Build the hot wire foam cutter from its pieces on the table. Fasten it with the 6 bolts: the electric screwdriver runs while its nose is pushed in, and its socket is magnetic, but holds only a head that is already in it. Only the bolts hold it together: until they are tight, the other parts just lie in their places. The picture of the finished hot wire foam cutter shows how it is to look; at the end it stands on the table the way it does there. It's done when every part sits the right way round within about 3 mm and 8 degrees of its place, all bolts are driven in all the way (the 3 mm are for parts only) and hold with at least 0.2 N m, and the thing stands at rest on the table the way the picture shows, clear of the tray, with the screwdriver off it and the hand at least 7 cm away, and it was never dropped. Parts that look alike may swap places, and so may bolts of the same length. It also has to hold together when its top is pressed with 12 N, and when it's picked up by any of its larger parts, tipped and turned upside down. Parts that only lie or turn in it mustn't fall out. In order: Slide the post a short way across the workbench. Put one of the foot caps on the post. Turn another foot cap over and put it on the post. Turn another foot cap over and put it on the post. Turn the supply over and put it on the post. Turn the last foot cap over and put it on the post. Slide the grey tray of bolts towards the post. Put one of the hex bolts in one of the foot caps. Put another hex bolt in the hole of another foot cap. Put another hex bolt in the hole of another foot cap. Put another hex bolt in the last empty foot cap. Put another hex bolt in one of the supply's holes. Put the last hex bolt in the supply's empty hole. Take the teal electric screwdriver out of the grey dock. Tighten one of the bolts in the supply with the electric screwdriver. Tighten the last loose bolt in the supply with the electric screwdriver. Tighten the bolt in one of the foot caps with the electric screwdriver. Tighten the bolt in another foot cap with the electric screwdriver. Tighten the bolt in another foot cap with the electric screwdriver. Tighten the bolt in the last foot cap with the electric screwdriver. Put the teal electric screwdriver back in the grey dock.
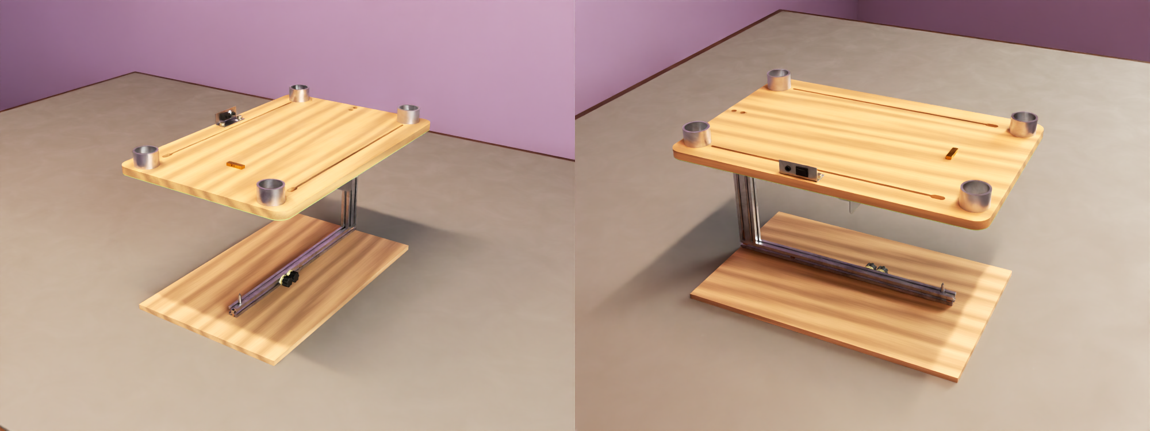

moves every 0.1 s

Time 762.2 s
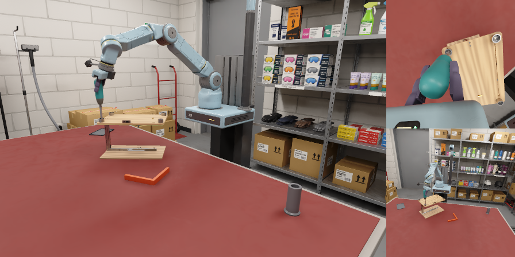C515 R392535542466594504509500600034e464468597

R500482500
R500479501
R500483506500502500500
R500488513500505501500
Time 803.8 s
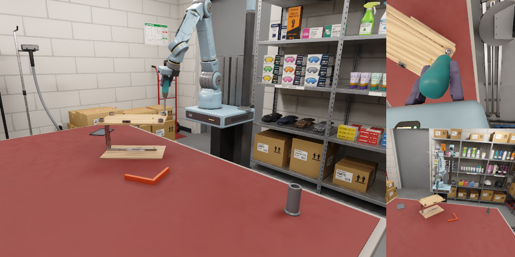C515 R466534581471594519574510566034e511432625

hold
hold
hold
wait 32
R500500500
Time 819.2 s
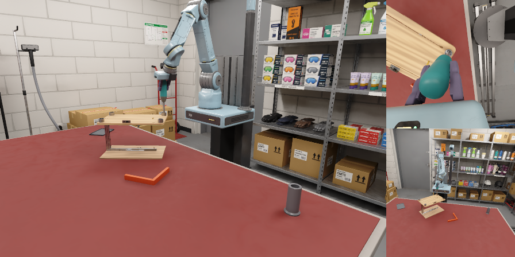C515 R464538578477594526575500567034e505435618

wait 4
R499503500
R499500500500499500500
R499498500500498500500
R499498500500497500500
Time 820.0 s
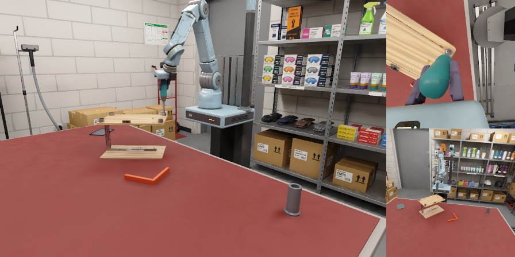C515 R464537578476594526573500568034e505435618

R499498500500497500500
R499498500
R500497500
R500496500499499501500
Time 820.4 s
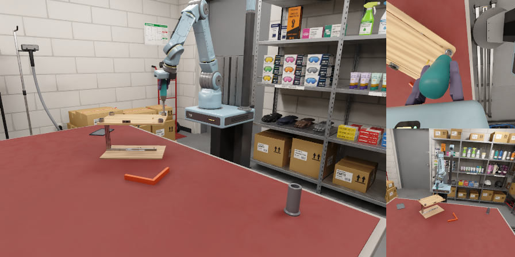C515 R464536578476594525572499570034e506435619

R500496499
R500497499
R500498500
R501497501
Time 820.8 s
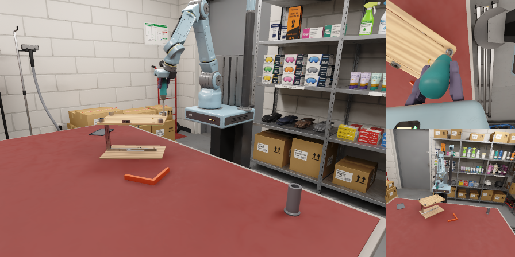C515 R464535578475594525571500570034e506434620

R501497501
R500498500
hold
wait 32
R500498500
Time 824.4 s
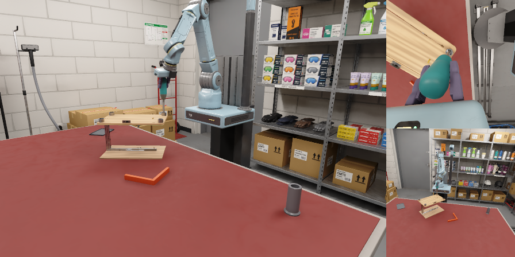C515 R464535578475594525571500570034e507434620

R500494500
R501489500
R500483499
R499480498500499500500
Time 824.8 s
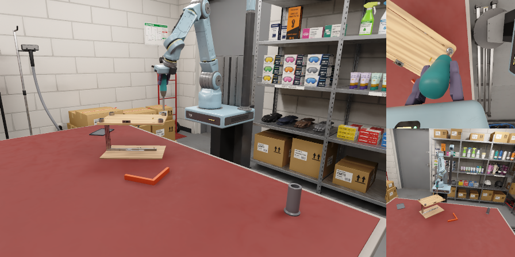C515 R464531578475594525571500570034e508433622

R500484495
R500490490500498500500
R500494480500496500500
R499496471500494500500
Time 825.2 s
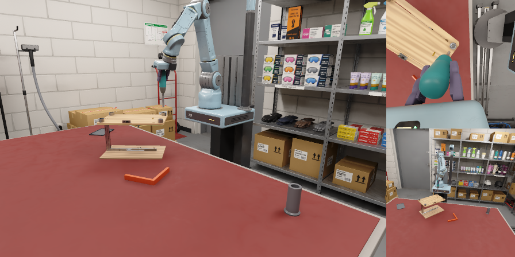C515 R463526573475594524569500573034e508433622

R500499462500491500500
R500502456500489500500
R500504453500489500500
R499506454500489500500
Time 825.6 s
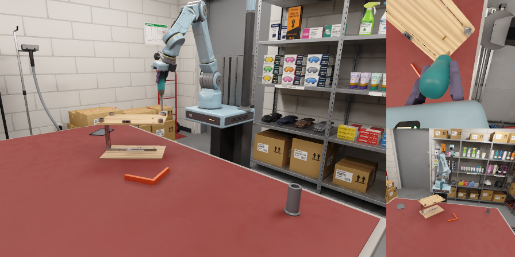C515 R463527552472594520555499583034e504438611

R499508459500491501500
R500508466499493501500
R501507477499495500500
R501504487
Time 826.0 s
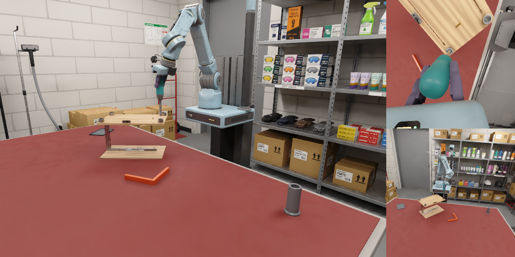C515 R463530540470594517547500588034e500444601

R500501494
hold
hold
hold
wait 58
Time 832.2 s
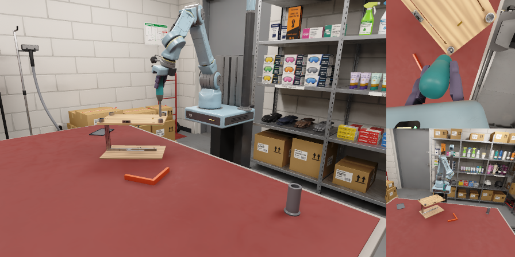C515 R463531539470594517547500588034e500445599

R502500501500500501500
R504501504498500503500
R507503507496500505500
R510503509495500506500
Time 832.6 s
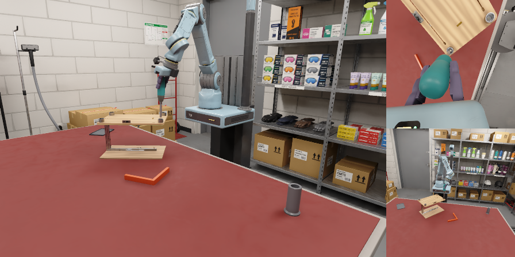C515 R465532541465593513547505588034e502443601

R510504509496500507500
R507505506497500505500
R502505503
R500503501
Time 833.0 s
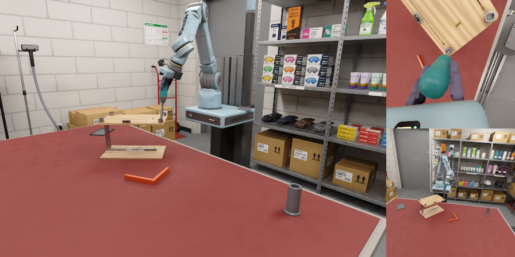C515 R467534543460591510547511588034e505441603

R500501500
hold
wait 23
R500500500
R499501499
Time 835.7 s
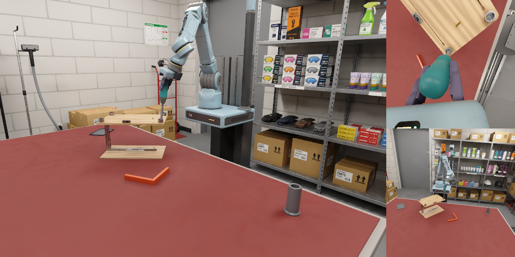C515 R467535543460591510547511588034e505442603

R498501499501501499500
R498500499
R499500500
hold
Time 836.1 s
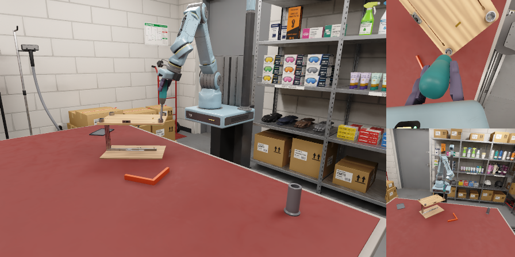C515 R466535543461591511548510587034e504442602

hold
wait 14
R501499500
R501499499501500501500
hold
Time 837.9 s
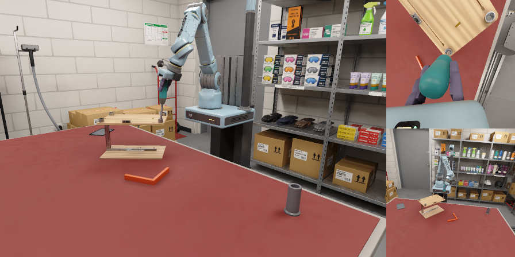C515 R466535542460591512548509587034e504442601

hold
R500499500
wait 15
R500501500
R500503500
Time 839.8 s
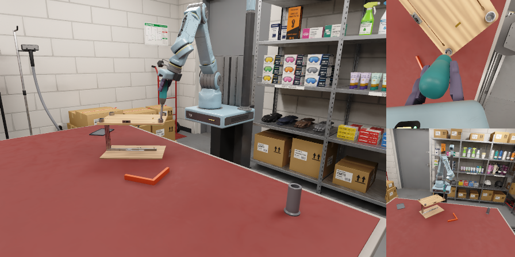C515 R466535542460591512548509587034e504443601

hold
hold
hold
hold
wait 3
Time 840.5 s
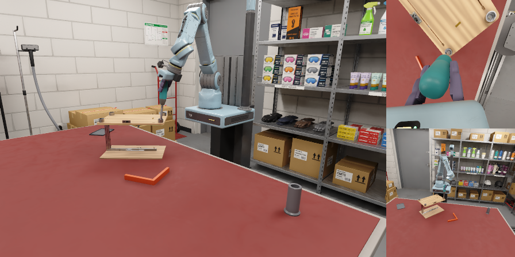C515 R466536542460591512548509587034e504443601

R498500499501500498500
R494499498502500496500
R491498496503499494500
R491498496503499493500
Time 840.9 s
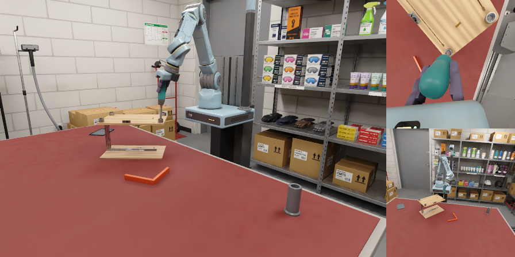C515 R465536542464592514548505588034e502444600

R493498497502500495500
R496499498501500498500
hold
hold
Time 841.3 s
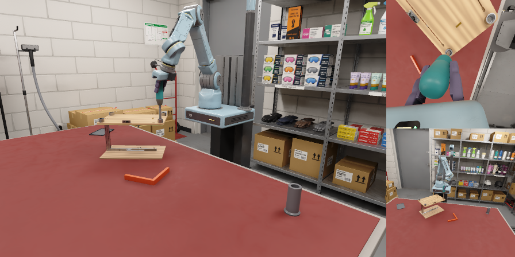C515 R462536541470594517547500588034e499446599

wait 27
R500501500
R500503500
R500505500
hold
R499504500
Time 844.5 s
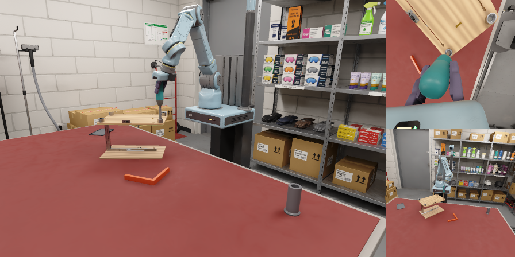C515 R462536541469594517547500588034e499446598

hold
R499504500
hold
R500504500
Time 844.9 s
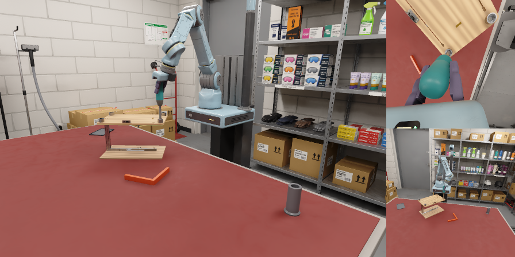C515 R462537541470594516547500588034e499446598

hold
R499504500
R499505500
hold
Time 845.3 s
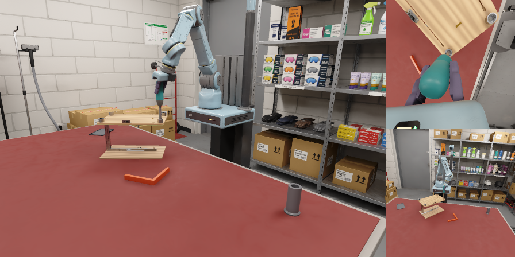C515 R462537541469594516547500588034e499446598

hold
hold
hold
hold
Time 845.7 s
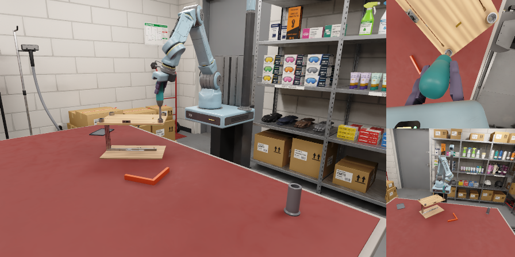C515 R462537541469594516547500588034e499446598

R499505500
hold
hold
hold
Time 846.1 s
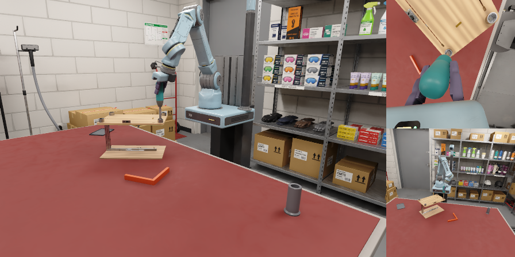C515 R462537541469594516547500588034e499446598

hold
R499505500
hold
hold
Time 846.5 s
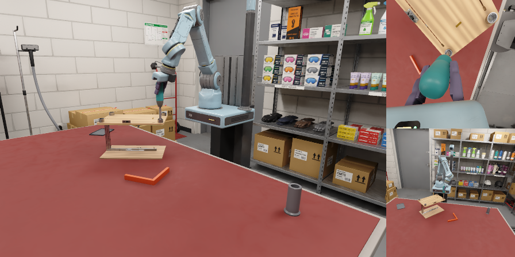C515 R462538541469594516547500588034e499446598

hold
hold
R500505500
hold
